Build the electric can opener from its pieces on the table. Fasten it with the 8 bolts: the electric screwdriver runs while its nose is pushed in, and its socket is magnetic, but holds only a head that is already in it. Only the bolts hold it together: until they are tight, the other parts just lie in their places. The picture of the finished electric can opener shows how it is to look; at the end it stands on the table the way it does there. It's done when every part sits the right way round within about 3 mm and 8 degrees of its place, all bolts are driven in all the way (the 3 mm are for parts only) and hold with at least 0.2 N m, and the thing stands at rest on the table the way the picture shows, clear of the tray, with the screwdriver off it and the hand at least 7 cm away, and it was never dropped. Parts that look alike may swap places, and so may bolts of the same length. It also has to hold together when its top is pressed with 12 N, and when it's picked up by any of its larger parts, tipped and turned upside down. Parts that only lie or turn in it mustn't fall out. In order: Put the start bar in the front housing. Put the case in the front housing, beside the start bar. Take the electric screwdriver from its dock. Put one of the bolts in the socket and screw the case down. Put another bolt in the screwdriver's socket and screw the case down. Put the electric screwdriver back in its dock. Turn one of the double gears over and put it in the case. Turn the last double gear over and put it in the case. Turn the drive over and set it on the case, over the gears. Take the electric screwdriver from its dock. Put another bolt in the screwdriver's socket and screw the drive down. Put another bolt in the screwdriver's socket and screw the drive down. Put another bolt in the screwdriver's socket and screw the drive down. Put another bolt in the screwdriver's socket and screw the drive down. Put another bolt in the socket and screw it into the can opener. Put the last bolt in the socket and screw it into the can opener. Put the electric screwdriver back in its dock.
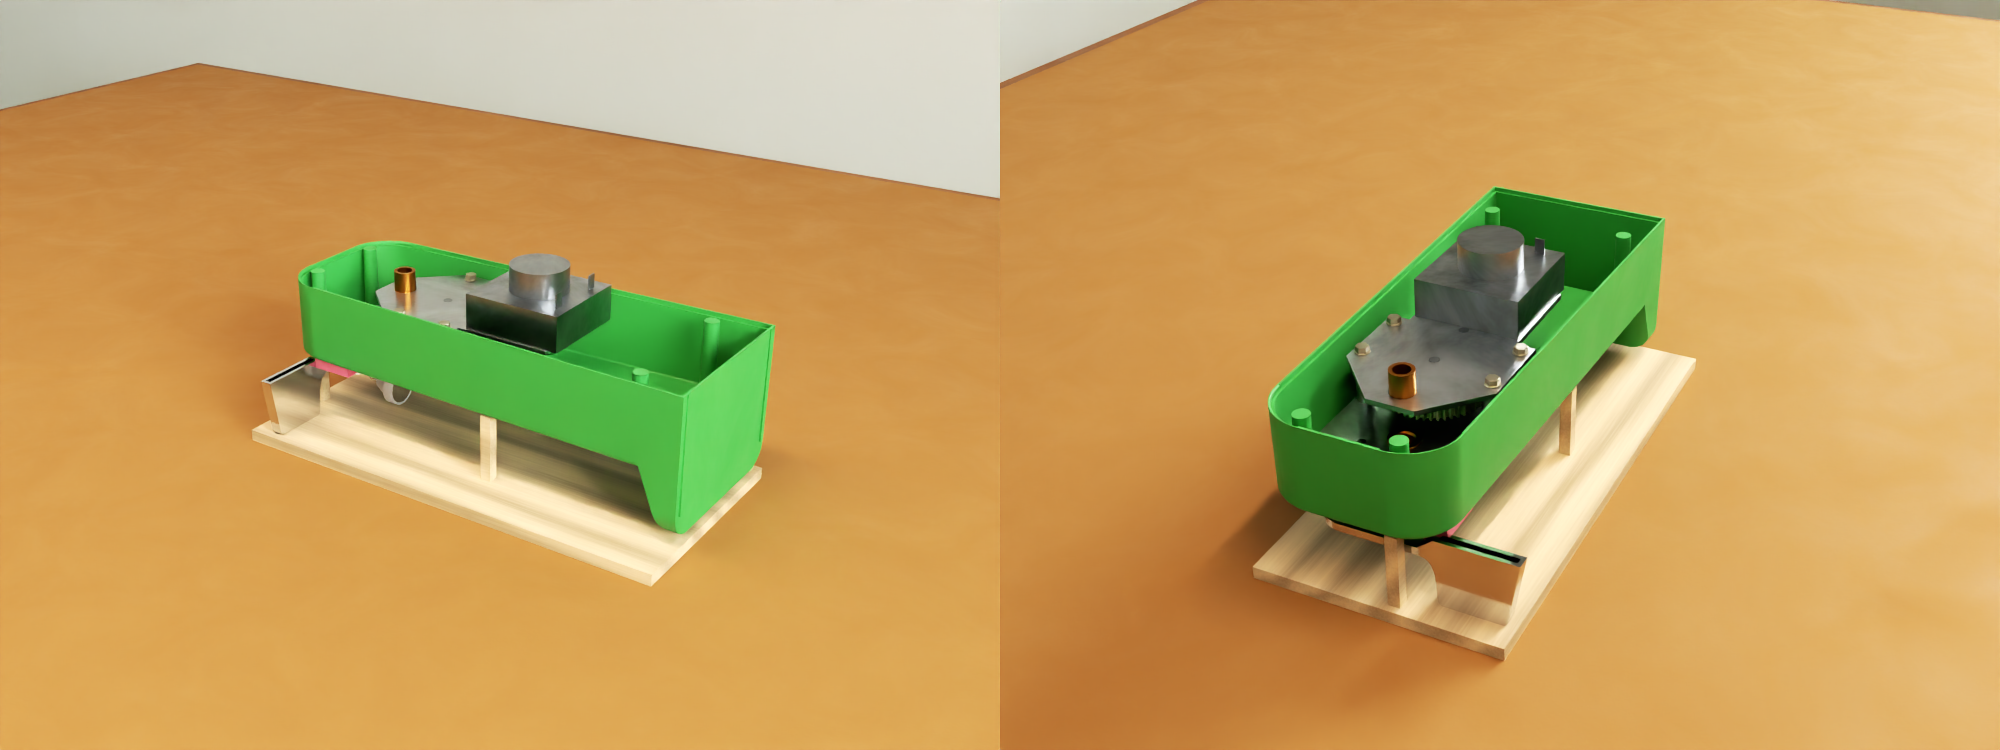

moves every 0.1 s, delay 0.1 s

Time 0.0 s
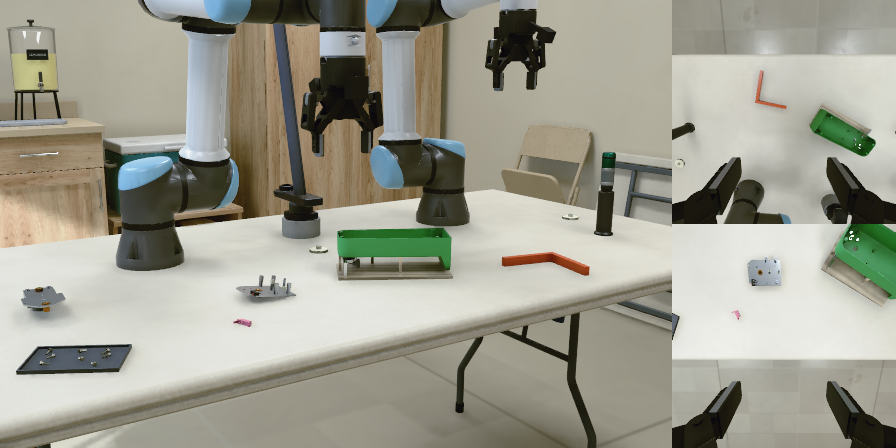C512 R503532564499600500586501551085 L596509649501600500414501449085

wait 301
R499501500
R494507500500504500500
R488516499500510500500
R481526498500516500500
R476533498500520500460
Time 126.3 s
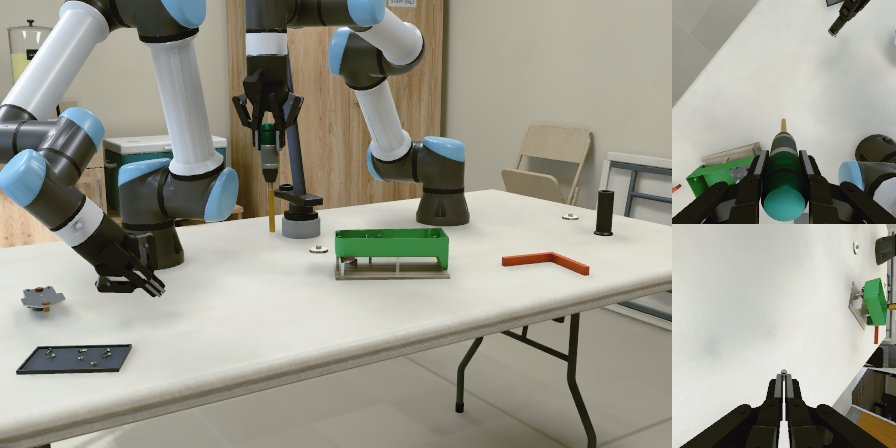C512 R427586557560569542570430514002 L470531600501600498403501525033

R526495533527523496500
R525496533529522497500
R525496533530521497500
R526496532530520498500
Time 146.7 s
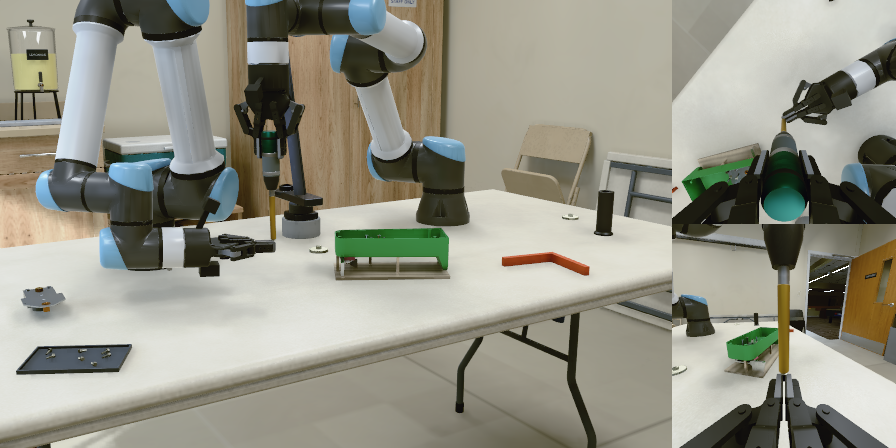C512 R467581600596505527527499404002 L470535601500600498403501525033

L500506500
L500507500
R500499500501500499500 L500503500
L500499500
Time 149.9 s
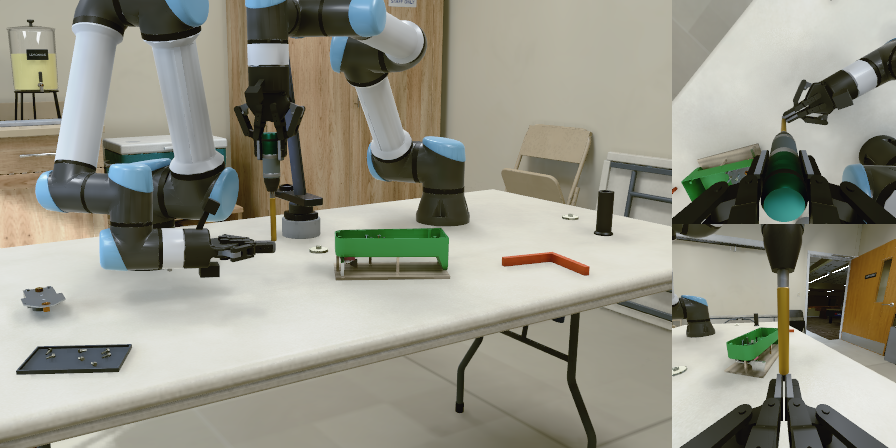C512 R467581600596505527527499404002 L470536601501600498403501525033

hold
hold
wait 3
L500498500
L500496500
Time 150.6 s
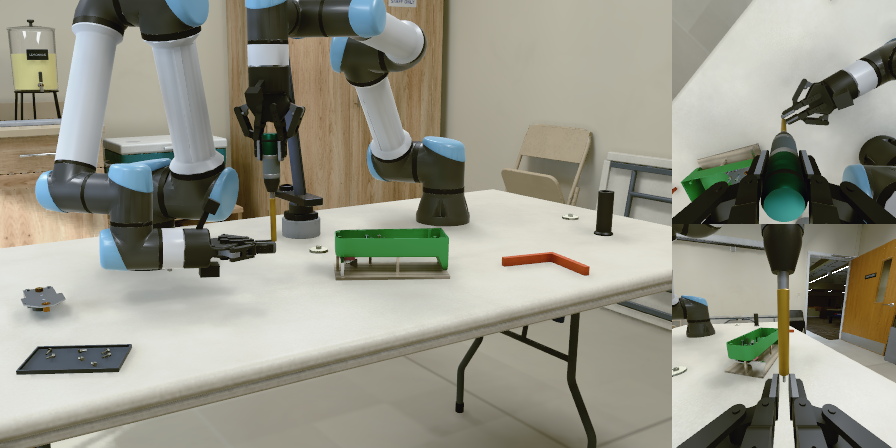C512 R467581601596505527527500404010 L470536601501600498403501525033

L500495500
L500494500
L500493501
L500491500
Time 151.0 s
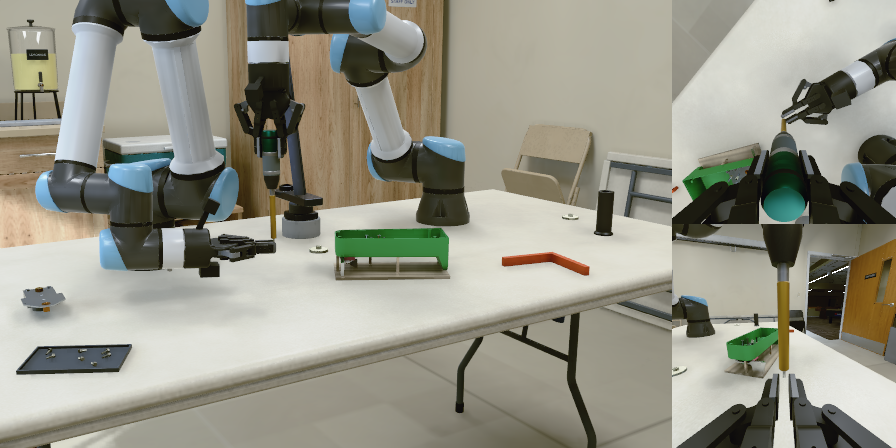C512 R467581600596505527527500404010 L470534601501600498403501525033

L500491500
L500495500
hold
hold
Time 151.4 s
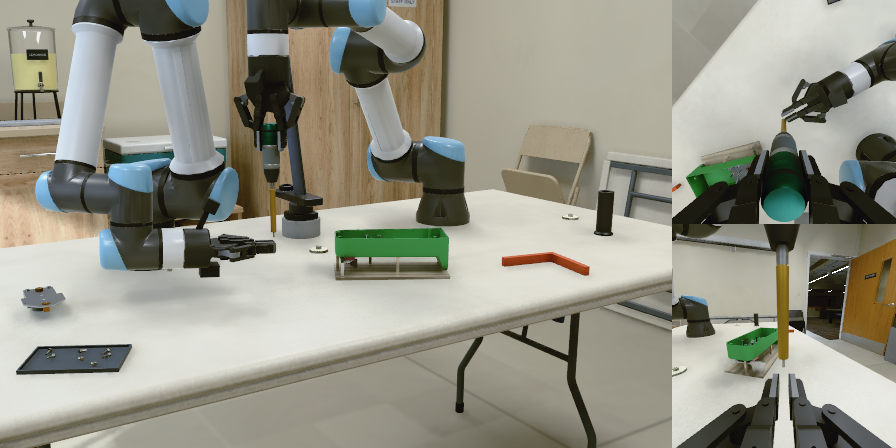C512 R467581600596505527527500404010 L470531601501600498403501525033

hold
hold
hold
hold
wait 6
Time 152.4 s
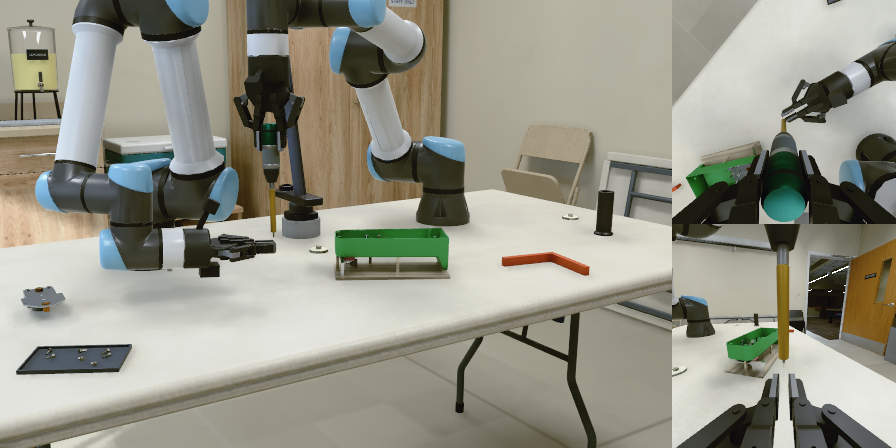C512 R467581600596505527527500404010 L470531601501600498403501525033

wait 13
R499500500
R492500497 L507499505
R482500493501499501500 L516499512
R475502483504496506500 L526499521
R471505472507492512500 L534500528
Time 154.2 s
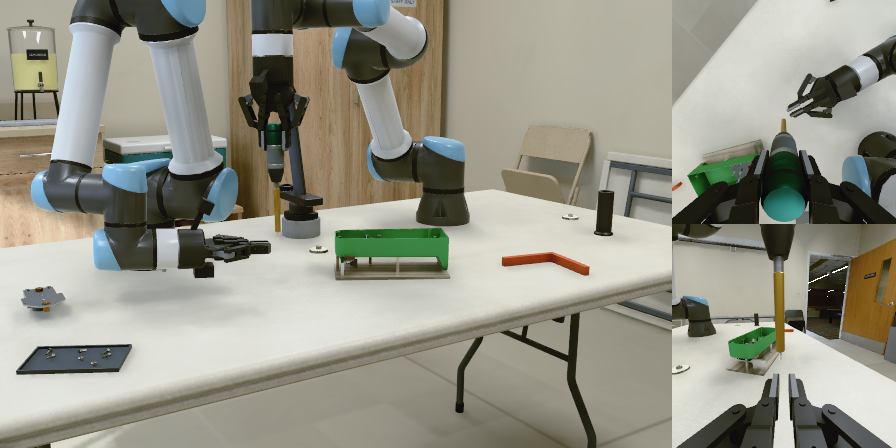C512 R462581598596506528528501404010 L474532604501600498403501525033

R470507464509490518500 L539500531
R472507461511490523500 L540500531500500500500
R474507458511492526500 L540500531
R474507456509494528500 L538500532
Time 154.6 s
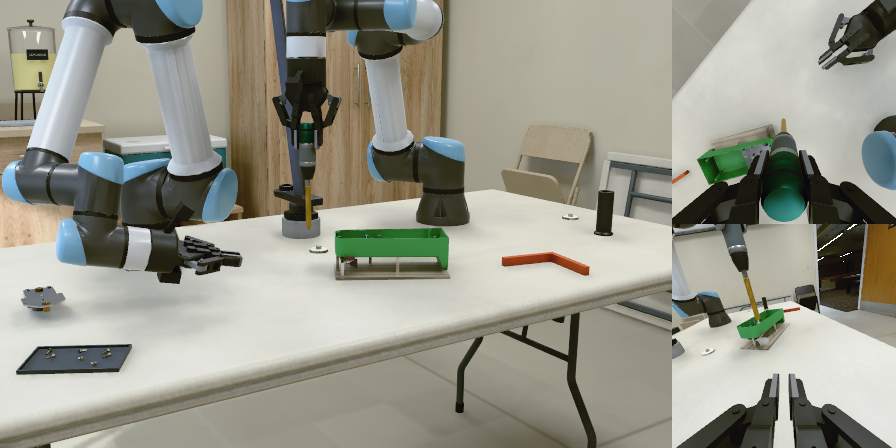C512 R449584582586527543537524410010 L491532618500600498403500525033

R473509456508498530500 L538500532
R473511457506501531500 L537499532
R473511457504505532500 L538499532
R472509456502508533500 L539500531500500500500
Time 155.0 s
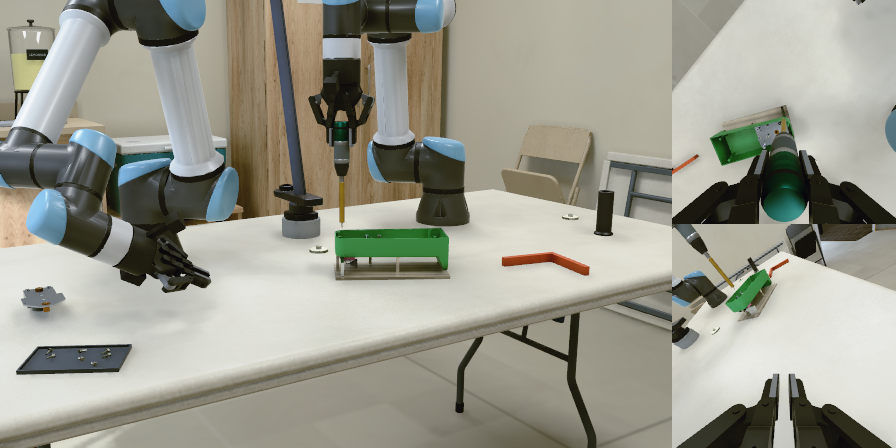C512 R437588563566557549521548415010 L508533632500600498403500525033

R473507455500511532500 L537503529
R473507455498514532500 L534506526
R474507456495517531500 L522511517
R473507457493519529500 L510515507
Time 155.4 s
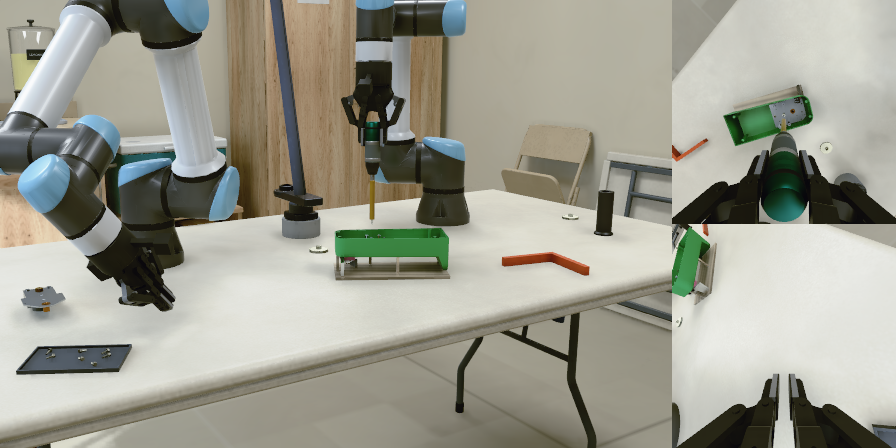C512 R425591544541583539482549415010 L523535645499600497403500525033

R474507458491521526500 L502512501
R474506459488523525500
R475506462487523522500
R477505465487522518500 L500499500
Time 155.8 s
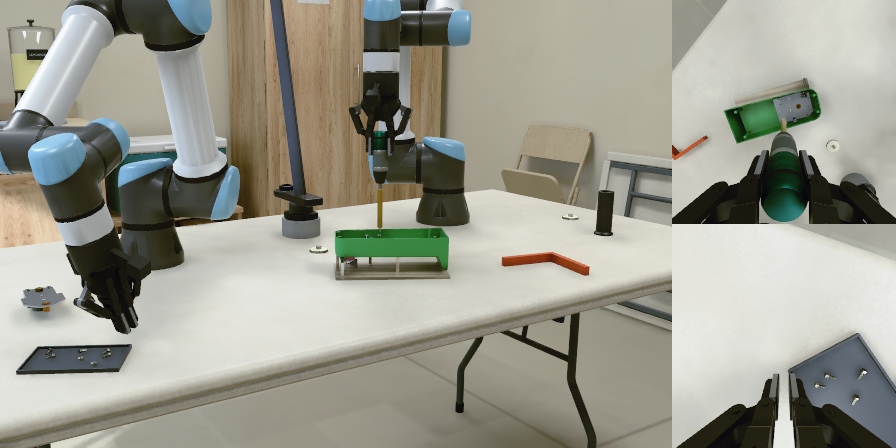C512 R414594526516597517441523423010 L525539645500600498403501525033

R483504472488518514500
R489502480491513510500
R495502489494507505500
hold
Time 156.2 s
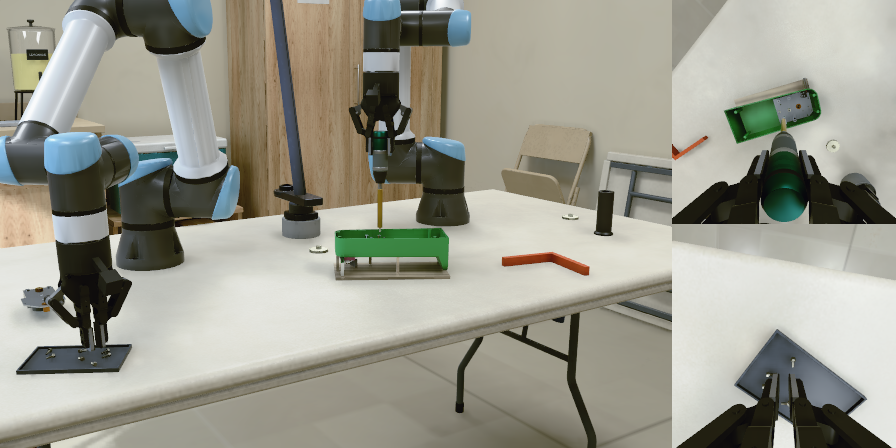C512 R408595515501600501422502438010 L525539645500600498403501525033

R500500500
hold
hold
hold
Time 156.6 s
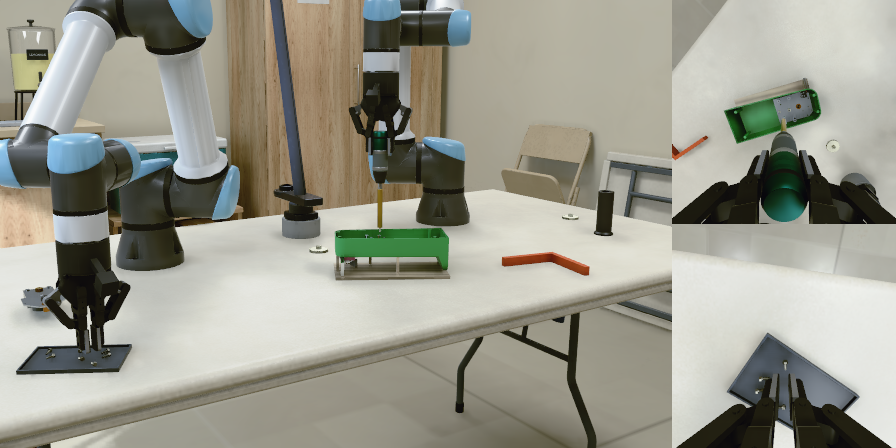C512 R407596515500600500422500438010 L525539645500600498403500525033

hold
hold
hold
hold
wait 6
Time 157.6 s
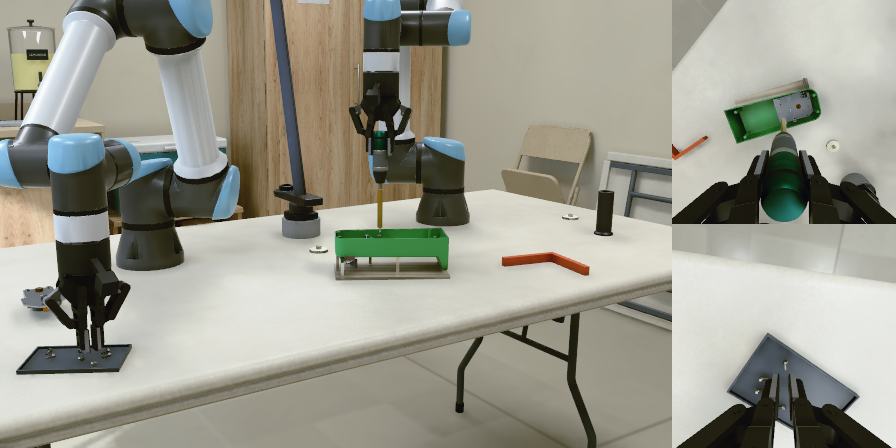C512 R407596515500600499422500438010 L525539645500600498403500525033

hold
hold
hold
hold
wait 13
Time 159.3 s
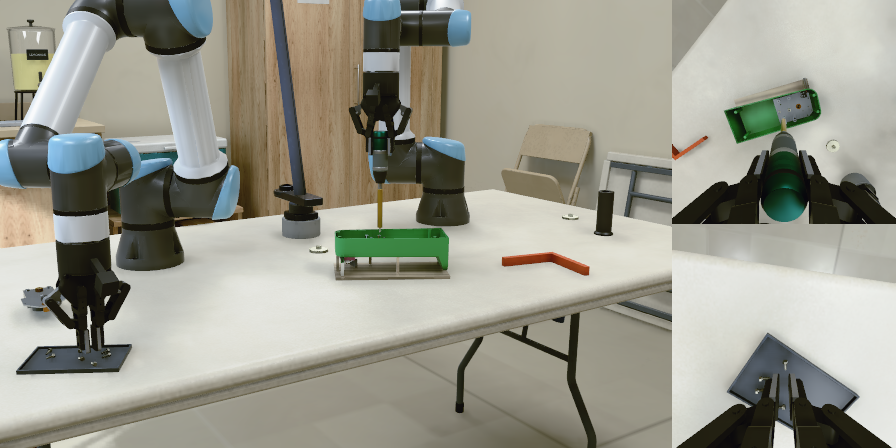C512 R407596515500600499422500438010 L525539645500600498403500525033

hold
hold
hold
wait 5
R500502499 L500503501
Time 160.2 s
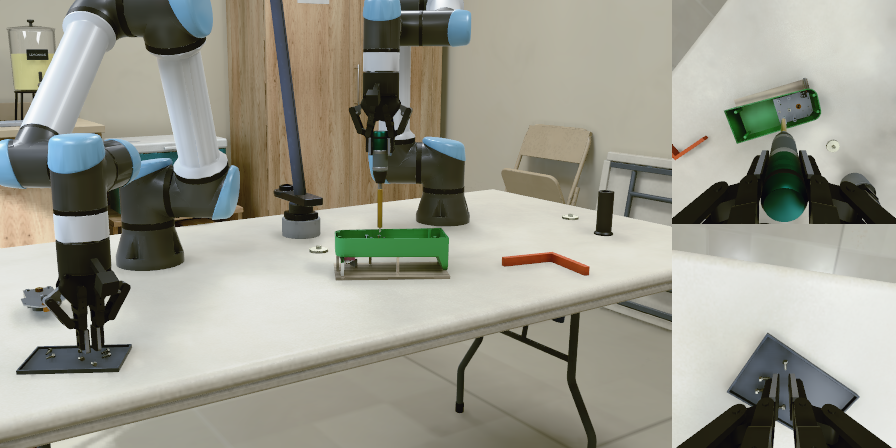C512 R407596515500600499422500438010 L525539645500600498403500525033

R499507499500498501500 L499508502
R499509499 L498512502
R500508500 L499512500
R500506500 L500510500
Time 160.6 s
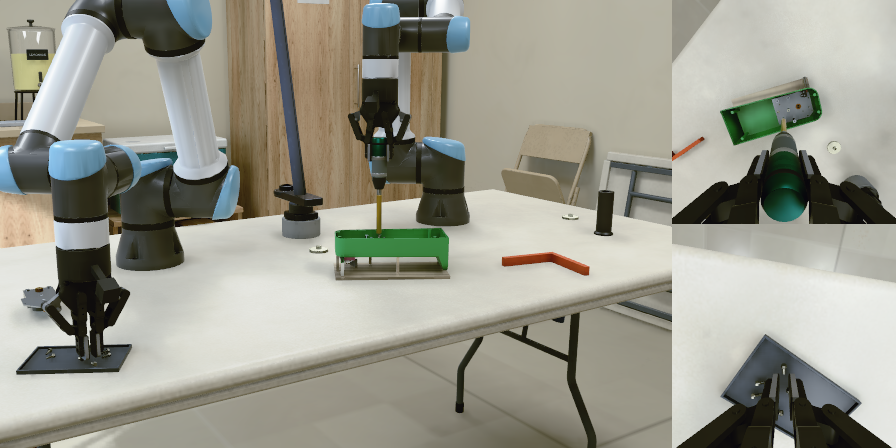C512 R407599515500600500423499437010 L524544646500600498403501525033

R500505500500500500503 L500507500
R500503500500500500503 L500504500
R500502500500500500503 L500502500
R500500500500500500495 L500501500
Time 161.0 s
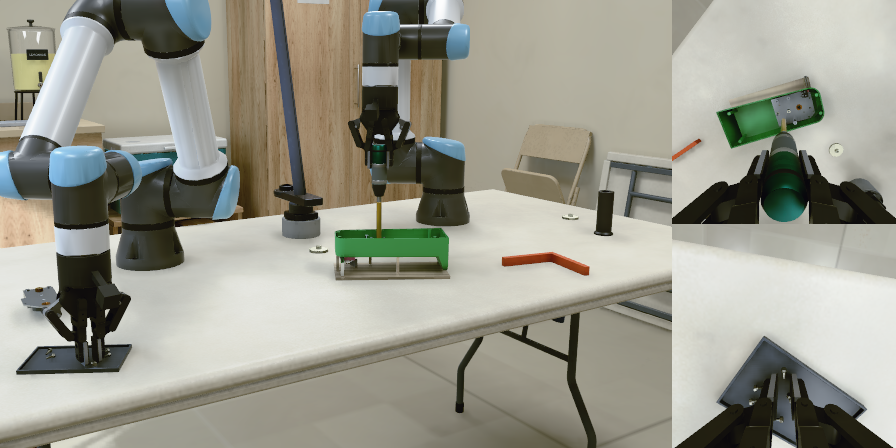C512 R407600515500600500423499437013 L524547646500600498403500525033

R500500500 L500502500
R501500499 L500502500
hold
R501500499
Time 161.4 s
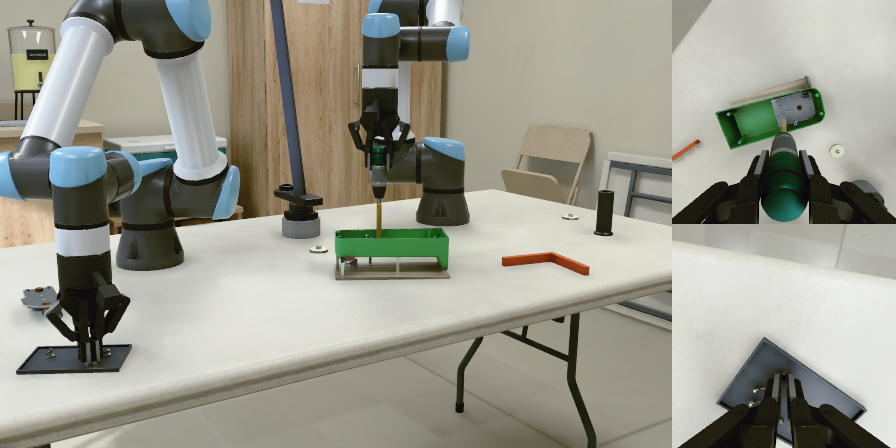C512 R407600514500600500423499437006 L524548646500600497403501525033

R501501499
hold
hold
hold
hold
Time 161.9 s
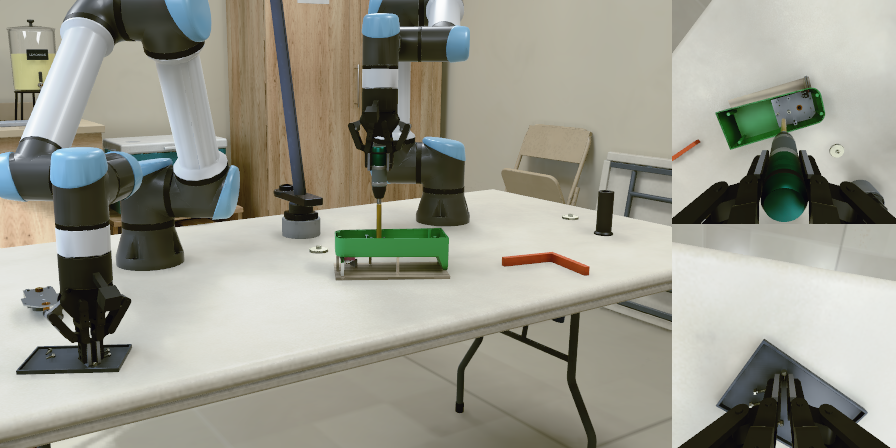C512 R408601514500600500423499437006 L524548646500600497403501525033

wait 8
R500500500500500500494 L500500500
L500502500
L500503500
L500503501
L500503501
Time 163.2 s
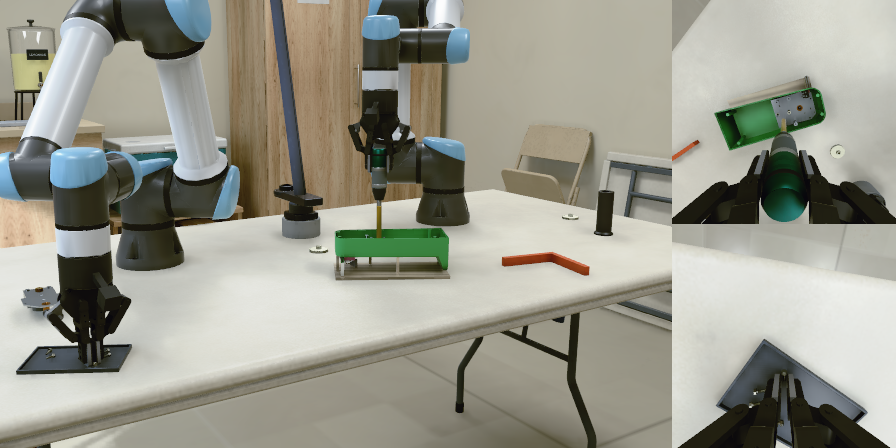C512 R408601514500600500423499437005 L524549646500600497403501525033

L500505500
L500505500
L500505500
hold
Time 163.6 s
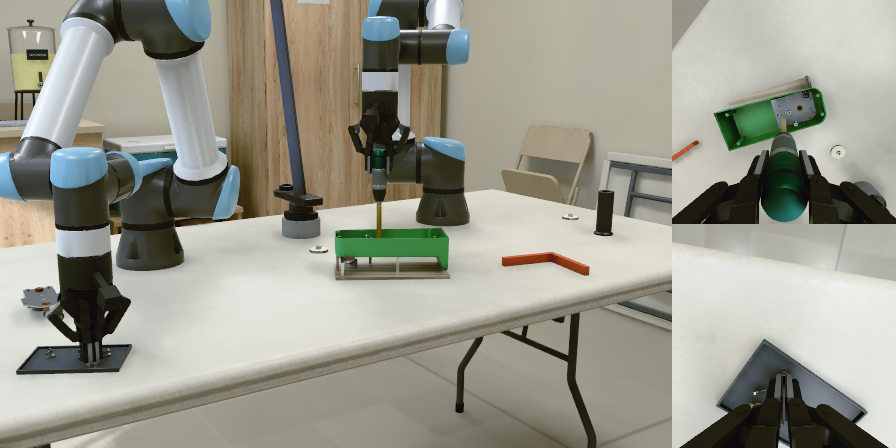C512 R408600514500600500423499437002 L524549646500600497403501525033

hold
L500504500
hold
hold
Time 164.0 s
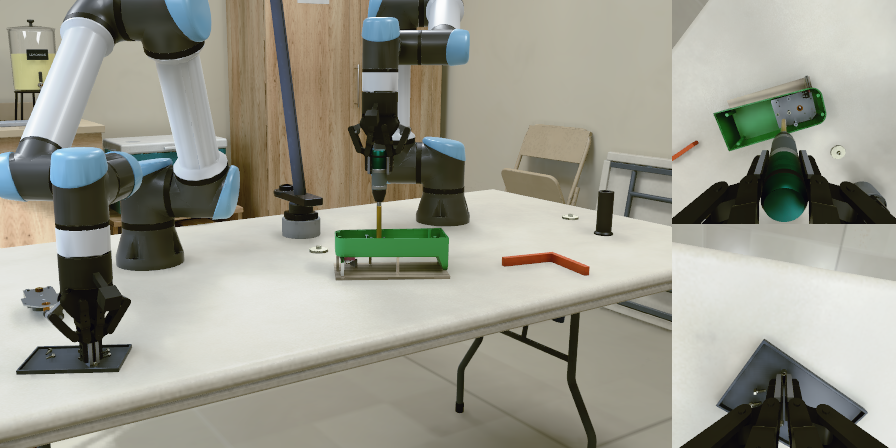C512 R408601514500600500423499437002 L524550646500600497403501525033

hold
L500505501
hold
hold
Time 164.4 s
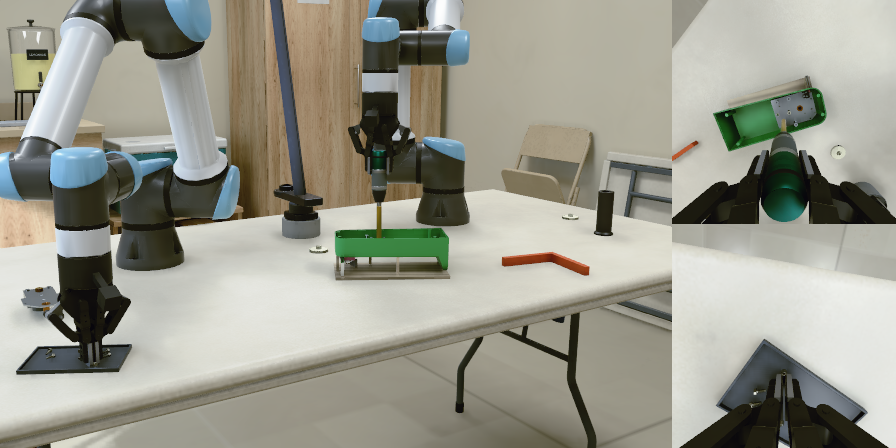C512 R408600514500600500423499437002 L524550646500600497403501525033

L500504500
hold
L500505500
hold
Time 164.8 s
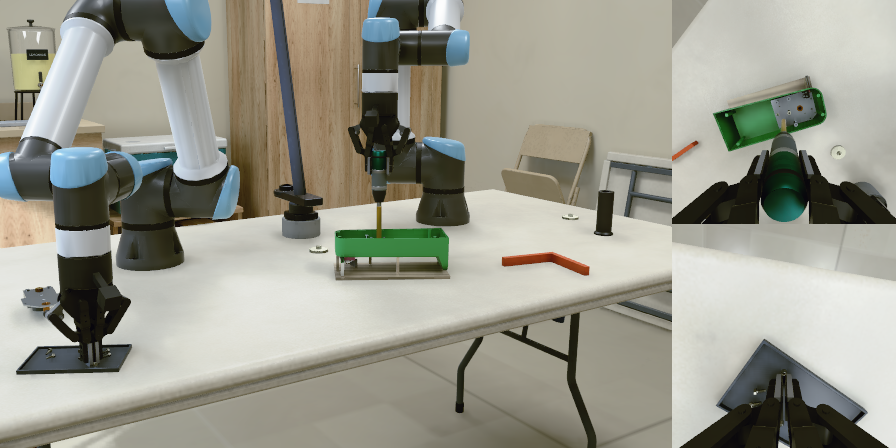C512 R408600514500600500423499437002 L524550646500600497403501525033

hold
hold
hold
L500505501
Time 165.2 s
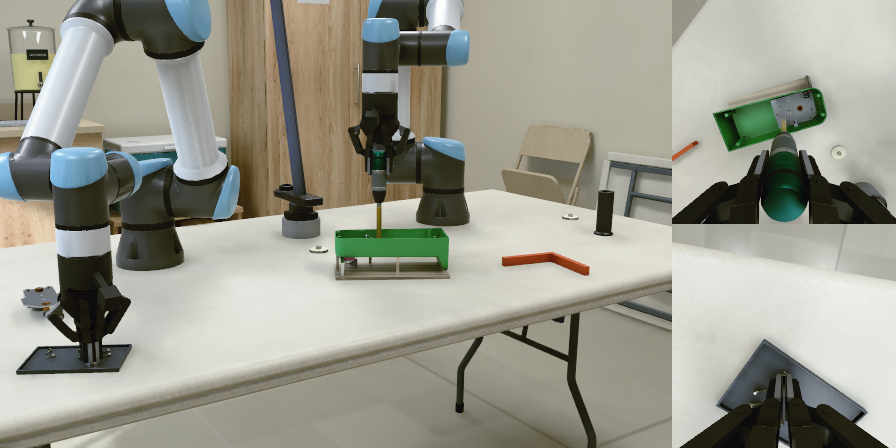C512 R408600514500600500423499437002 L524550646500600497403501525033

hold
hold
hold
hold
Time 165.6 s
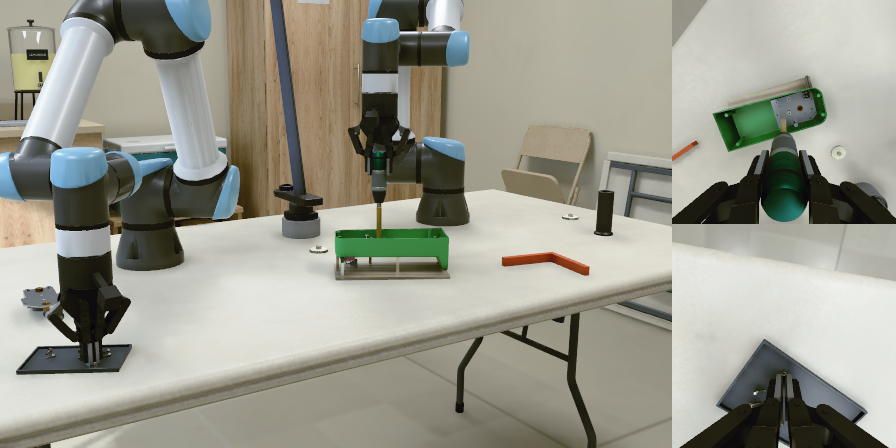C512 R408600514500600500423499437002 L524550646500600497403501525033

hold
hold
hold
hold
